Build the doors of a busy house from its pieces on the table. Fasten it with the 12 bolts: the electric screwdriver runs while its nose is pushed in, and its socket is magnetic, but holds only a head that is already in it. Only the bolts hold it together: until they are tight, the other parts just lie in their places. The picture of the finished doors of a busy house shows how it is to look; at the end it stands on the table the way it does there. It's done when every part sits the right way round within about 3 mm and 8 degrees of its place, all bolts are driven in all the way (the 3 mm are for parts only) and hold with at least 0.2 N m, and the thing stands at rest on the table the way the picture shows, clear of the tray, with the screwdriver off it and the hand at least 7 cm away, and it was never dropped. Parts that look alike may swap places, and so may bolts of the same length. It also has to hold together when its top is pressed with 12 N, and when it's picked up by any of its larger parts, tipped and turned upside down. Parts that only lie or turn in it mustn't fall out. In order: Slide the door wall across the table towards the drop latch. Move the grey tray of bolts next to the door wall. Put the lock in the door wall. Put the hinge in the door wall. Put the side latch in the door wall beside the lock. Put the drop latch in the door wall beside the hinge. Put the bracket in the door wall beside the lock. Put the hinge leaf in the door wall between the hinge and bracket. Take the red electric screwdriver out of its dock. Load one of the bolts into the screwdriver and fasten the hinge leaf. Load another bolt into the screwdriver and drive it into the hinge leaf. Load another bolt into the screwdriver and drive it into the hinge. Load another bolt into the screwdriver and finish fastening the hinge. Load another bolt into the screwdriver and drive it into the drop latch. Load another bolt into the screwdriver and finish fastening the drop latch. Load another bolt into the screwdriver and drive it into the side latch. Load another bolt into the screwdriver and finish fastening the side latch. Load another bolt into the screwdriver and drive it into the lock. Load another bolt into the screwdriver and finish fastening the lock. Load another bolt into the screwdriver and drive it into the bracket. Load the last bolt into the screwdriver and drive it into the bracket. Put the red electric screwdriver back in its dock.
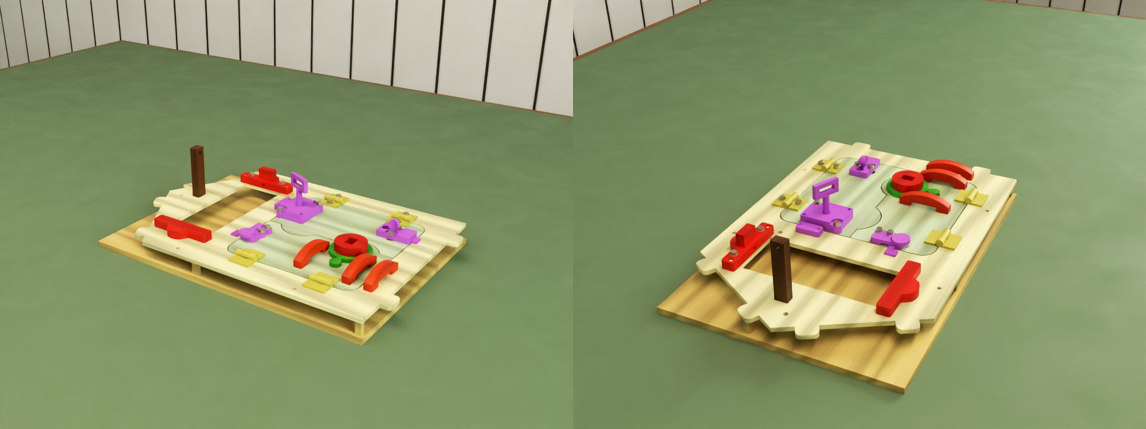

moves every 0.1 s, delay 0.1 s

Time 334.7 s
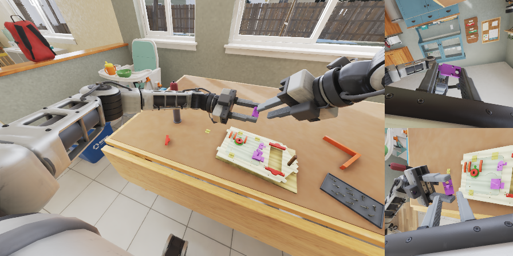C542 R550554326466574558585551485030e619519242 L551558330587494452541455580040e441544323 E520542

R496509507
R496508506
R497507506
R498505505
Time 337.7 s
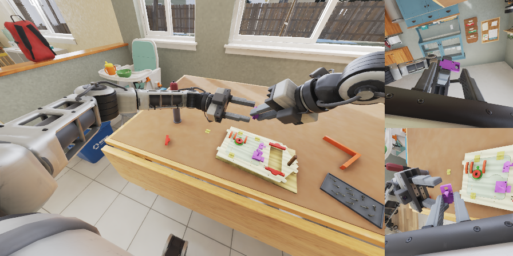C542 R548560330465574558584552485019e618521247 L545558333587494452541455580048e438544322 E520542

L490501507
L495500504
hold
hold
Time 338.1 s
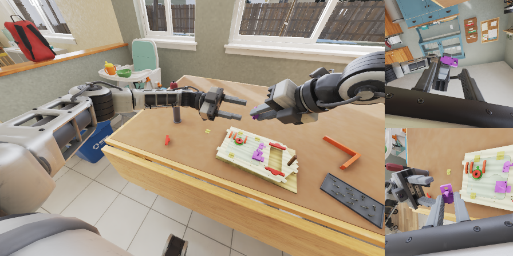C542 R548560330465574558584551485019e618521247 L541559335587494452541455580048e436544322 E520542

hold
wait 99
R500501501500501501500 L499501500501500500500
R499506502496507502500 L491504500507501504500
R498514504490514504500 L480507500516503509500
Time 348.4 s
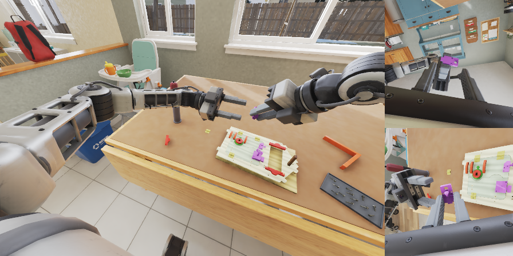C542 R548560331465574558584552483019e618521247 L540559335587496451541454579048e436544322 E520542

R496521507484522506500e487496521 L469510501525506514500
R495526508480528508500 L462514502532508518500
R495529508479531509500 L457516503535509520500
R495531507478533509500 L453516504535510521500
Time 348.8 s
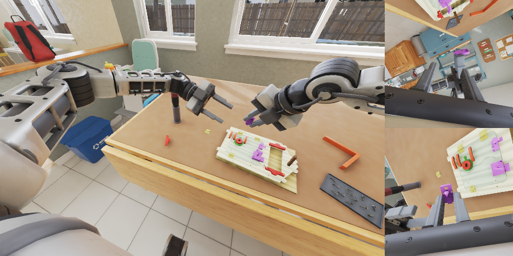C542 R546572334477586546561549438019e610522258 L524565336577541451563438547048e425528320 E520542

R495531507479535507500 L450515505534513523500e483459489
R494531507480536505500 L448515506533516524500
R494530507481536503500 L448514507531519525500
R493530507482537502500 L449513507528520526500
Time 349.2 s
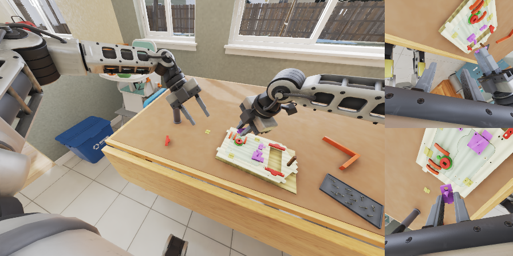C542 R544585337487595529520531407019e602524267 L505572338551579467585448506048e419516316 E520542

R493530507484537500500 L452510507525520526500
R494531507484536499500 L456508506523519525500
R495531506487532498500 L465505506518516520500e497490494
R495530505490525498500 L474503504513512515500
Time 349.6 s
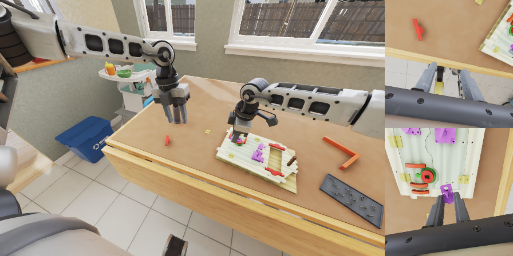C542 R541598340498600507467506406019e587530278 L485576341511599492594487468048e417506312 E520542

R497527503494514499500 L486502502507506508500
R499522501 L496500501503502503500
R500513500 L500500500
hold
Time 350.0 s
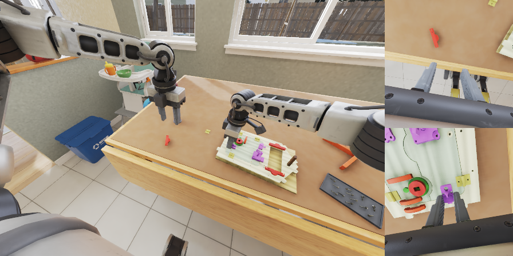C542 R540609341500600500450500413019e579537282 L479576342501600501591500459048e416504311 E520542

hold
hold
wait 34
R500500500500500500505
R500502500
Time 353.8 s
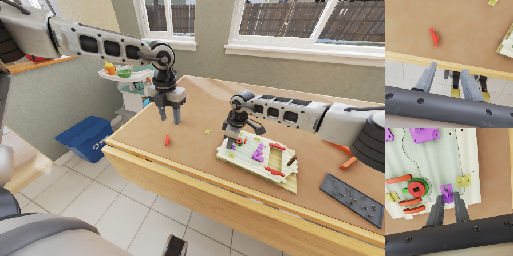C542 R540609341500600500451500413019e579537282 L479576342501600501591500460048e416504311 E520542

R500505500500500501500
R500507500e500500500
R500506500
R500504500
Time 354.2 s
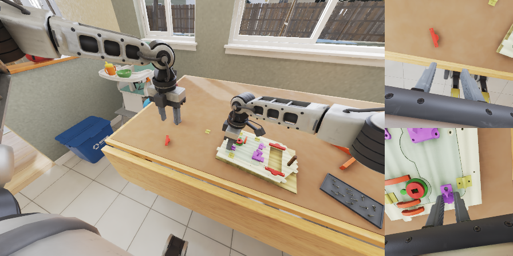C542 R540610341499600500451500413020e579537282 L479575342501600501591500459048e416504311 E520542

R500503500
R500503500
hold
R500501500
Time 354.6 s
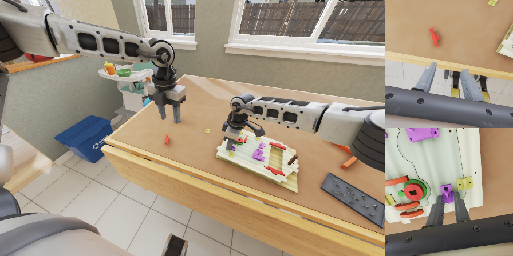C542 R540611341499600500451500413020e578537282 L479574342501600501591500460048e416504311 E520542

hold
hold
hold
hold
hold
hold
hold
hold
hold
hold
hold
hold
hold
hold
hold
hold
hold
hold
hold
hold
hold
hold
hold
hold
hold
hold
hold
hold
R501501500
R501500500
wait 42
R500500501
hold
hold
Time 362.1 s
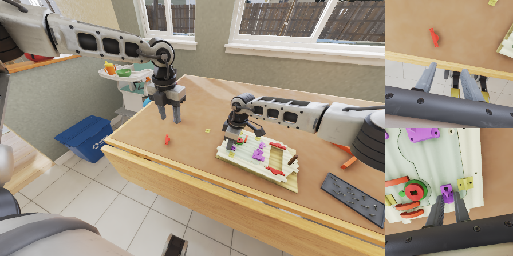C542 R541611341499600500451500413020e578537282 L479575342501600501591500460048e416504311 E520542

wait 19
R500500500501500500514
R500500500501500500509
hold
hold
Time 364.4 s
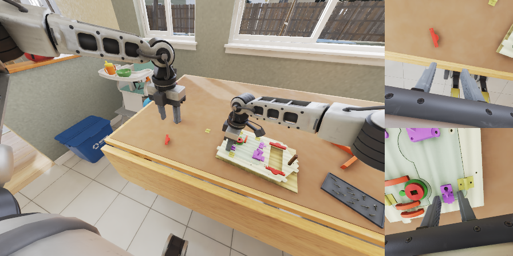C542 R540611341499600501451501413029e579537282 L479575342501600501591500460048e416504311 E520542

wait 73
R500499500
R500492500
R499484501
R499476501
R500471501
